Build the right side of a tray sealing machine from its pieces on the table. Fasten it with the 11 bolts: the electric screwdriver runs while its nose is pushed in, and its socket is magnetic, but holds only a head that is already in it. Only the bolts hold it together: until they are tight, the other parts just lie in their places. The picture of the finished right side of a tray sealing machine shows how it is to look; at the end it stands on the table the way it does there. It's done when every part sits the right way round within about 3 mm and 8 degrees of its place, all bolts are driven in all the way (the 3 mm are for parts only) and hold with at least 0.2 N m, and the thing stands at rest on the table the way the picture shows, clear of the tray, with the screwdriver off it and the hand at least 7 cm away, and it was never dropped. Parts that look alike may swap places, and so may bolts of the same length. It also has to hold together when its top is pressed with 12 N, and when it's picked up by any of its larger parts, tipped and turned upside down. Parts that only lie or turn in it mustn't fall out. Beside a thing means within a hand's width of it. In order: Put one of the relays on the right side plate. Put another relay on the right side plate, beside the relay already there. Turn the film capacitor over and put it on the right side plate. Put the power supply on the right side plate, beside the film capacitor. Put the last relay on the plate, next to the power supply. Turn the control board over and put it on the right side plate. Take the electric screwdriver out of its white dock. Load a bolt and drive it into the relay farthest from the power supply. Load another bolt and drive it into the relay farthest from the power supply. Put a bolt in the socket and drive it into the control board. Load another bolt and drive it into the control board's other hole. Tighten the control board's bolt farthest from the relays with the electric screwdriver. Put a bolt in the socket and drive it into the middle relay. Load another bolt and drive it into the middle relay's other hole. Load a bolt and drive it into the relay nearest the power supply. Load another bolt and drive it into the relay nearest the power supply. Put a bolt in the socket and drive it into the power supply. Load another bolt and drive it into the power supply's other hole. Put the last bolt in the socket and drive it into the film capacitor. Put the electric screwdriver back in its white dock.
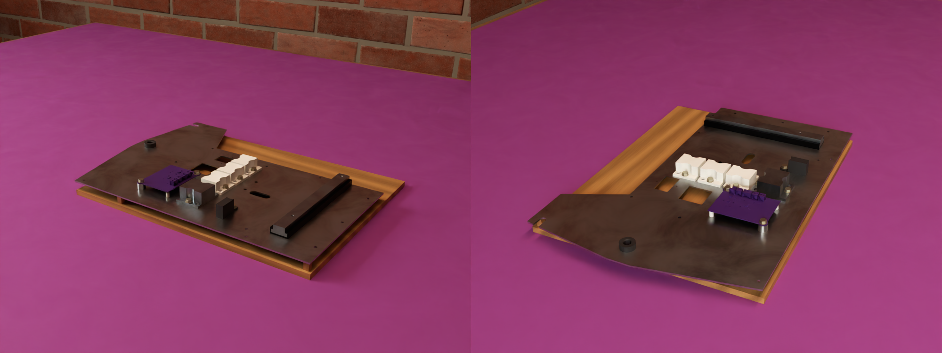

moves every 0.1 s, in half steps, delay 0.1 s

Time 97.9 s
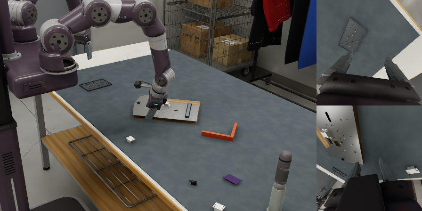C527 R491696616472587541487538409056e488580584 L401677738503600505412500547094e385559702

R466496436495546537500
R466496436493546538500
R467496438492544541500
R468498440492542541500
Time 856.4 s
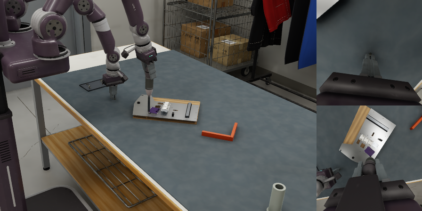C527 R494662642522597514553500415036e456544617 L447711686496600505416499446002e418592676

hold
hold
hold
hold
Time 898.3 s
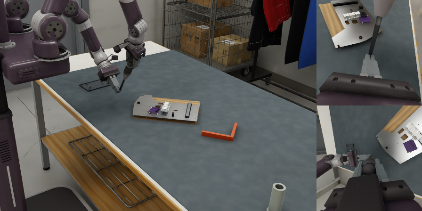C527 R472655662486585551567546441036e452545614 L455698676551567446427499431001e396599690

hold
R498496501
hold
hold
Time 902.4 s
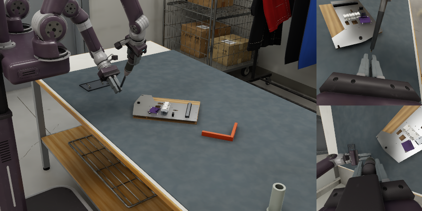C527 R474651660486584552566547441036e451542612 L456698676551567445427499431010e396599690

hold
hold
hold
hold
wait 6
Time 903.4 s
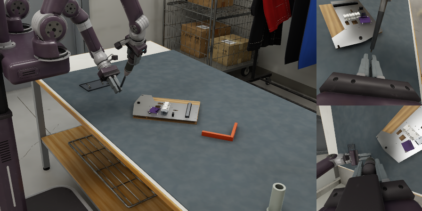C527 R474651660486584552566547441036e451542612 L456698676551567445427499431010e396599690

hold
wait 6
R502492495500500500500 L496494502500500500508
R510480484497502499500 L488484512
R522472470489508496500 L482478519506504499507
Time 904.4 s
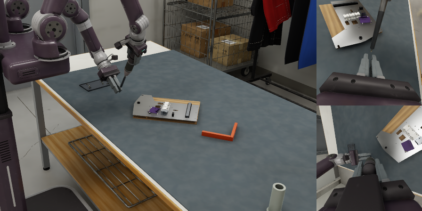C527 R474650660486585552566546441036e451542611 L455697676551567445427499431017e396599690

R539472447477518489500 L487480519517512499500
R555472428468528484500 L495486513529522500500
R563472416465532481500 L508496507538530500500
R563472416466532478500 L515504504545536501500
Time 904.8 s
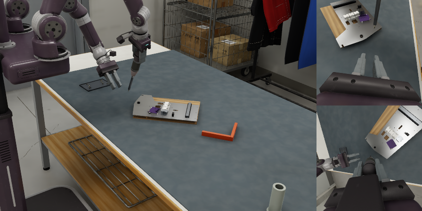C527 R483645649499592538561531427036e448535608 L453694680547573450422508438024e395592690

R557474428472528478500 L517506503546538503500
R547480443478522481500 L517506503543540507500
R530482460485516487500 L515506504541542508500
R518486476491510491500 L515504504539542508504
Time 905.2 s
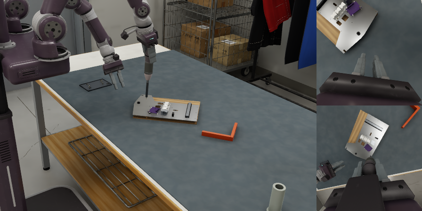C527 R495640633519597516547505412036e446529605 L457695681532588465407521468024e402588685

R508490488 L515502504536544512500
R500494496499502498500 L515502504535544515500
L513502505532544516497
L511502504527540516500
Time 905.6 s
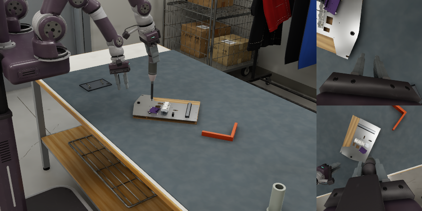C527 R498639630523597511543500410036e445529604 L461697682515597483402516506028e411586680

R496496502 L509500505522534514500
L506498504518526511500
L503500503512518508500
L503500501506510504500
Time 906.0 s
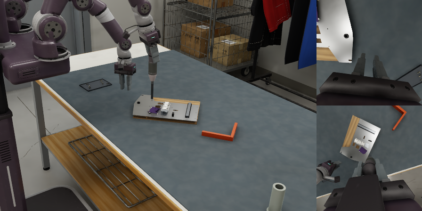C527 R498639630523597511543500410036e445529604 L463697683502600498406502534025e417588675

hold
hold
L496498500500500500500
hold
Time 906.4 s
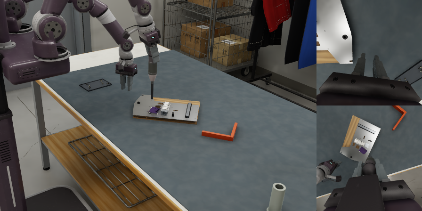C527 R498639630523597511543500410036e445529604 L464697683500600500408499538025e417589674

hold
B500498500
B500491500
B499478500
B499464500
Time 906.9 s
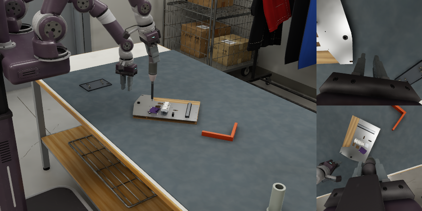C527 R498639629524597511543500410036e446529603 L465697682500600500408500538025e418589672

B499454500
B499446500
B499442500
B499442500
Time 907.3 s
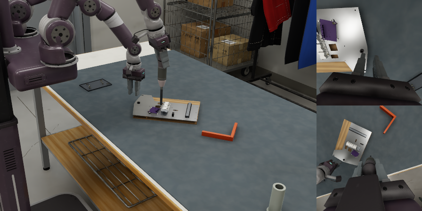C527 R510639613524597511543500410036e458529587 L476697666500600500408500538025e429589657

B499446500
B499453500
B499463500
B499476500
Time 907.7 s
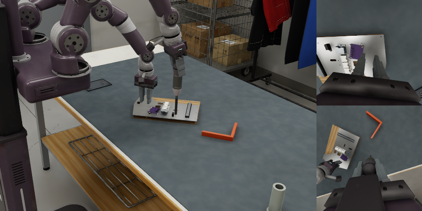C527 R525639592523597511543500410036e473529565 L491698645499600501408499538025e445589635

B500489500
hold
hold
hold
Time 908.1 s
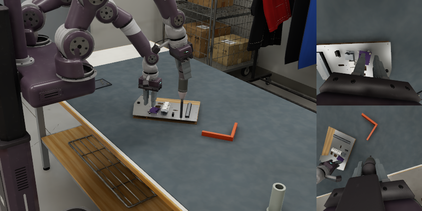C527 R527639588523597511543500410036e475528563 L493697642499600500408499538025e447589633

hold
hold
hold
hold
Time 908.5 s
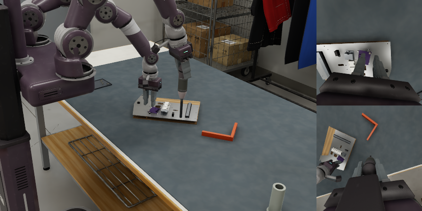C527 R528639588523597511543500410036e475529563 L494697642499600500408499538025e447589632

hold
hold
hold
hold
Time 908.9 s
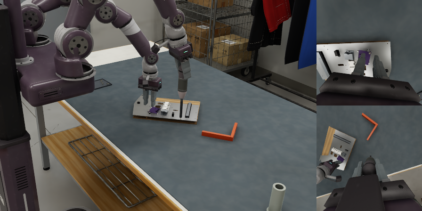C527 R527639589524597511543500410036e475529563 L493698642500600500408499538025e447589633

hold
hold
hold
hold
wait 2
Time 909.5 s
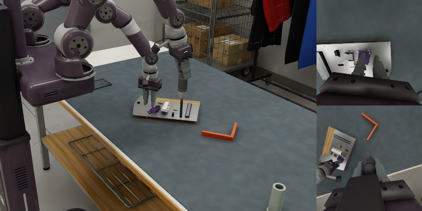C527 R527639589523597511543500410036e475529563 L493697642499600500408499538025e447589633

hold
hold
hold
hold
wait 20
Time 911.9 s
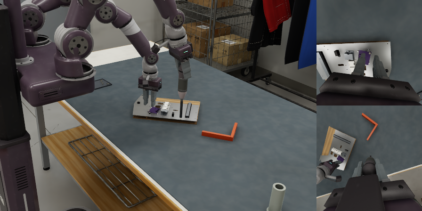C527 R527639589523597511543500410036e475529563 L493697642499600500408499538025e447589633

hold
hold
L498498501500496500500
L498498501500488500500
L496498500500478500500
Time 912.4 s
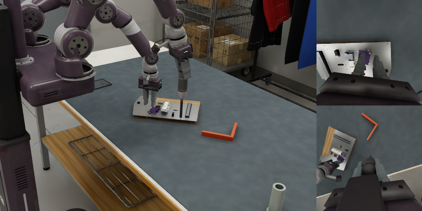C527 R527639589523597511543500410036e475529563 L494697642499600500407499536025e447589633

L496500500500466500500
L496502500500456500503
L493502499500448500500
L493502499499446498494
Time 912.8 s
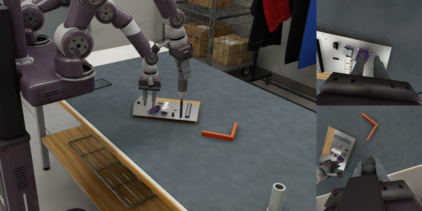C527 R527639589523597511543500410036e475529563 L493698642499600500400499508028e447589633

L493500499499446498500
L494500501500444500500
L494500501500444500500
L496500500500446500500
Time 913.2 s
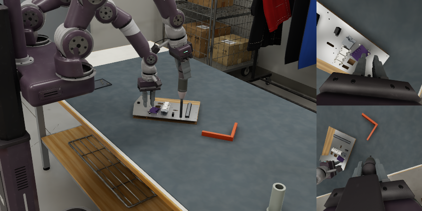C527 R527639589523597511543500410036e475529563 L492699642499600500408499461022e447589633

L496500500500446500500
L496502500502446499497
L495502498502444499507
L495500498500444500500
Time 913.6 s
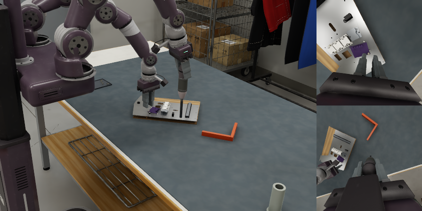C527 R527639589523597511543500410036e475529563 L492699642499600500432500427019e447589632

L494500501500446500500
L494500501500448500500
L494500501499452498500
L496500500499458498497
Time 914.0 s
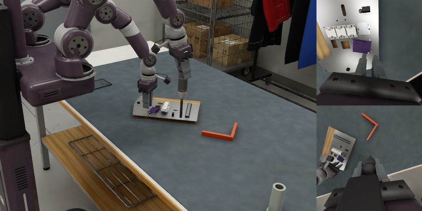C527 R527639589523597511543500410036e475529563 L491700642499600500462500408019e447589633

L496502500500468500500
L497506499500478500500
L497514499500490500500
L497514499
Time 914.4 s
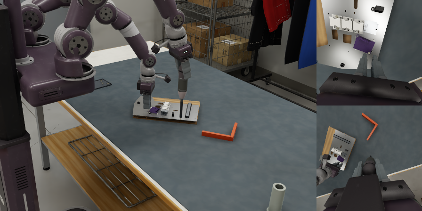C527 R527639589523597511543500410036e475529563 L491702642499600500483499401016e447591633

L497506499
L496500500500500500503
hold
L498498501502500499495
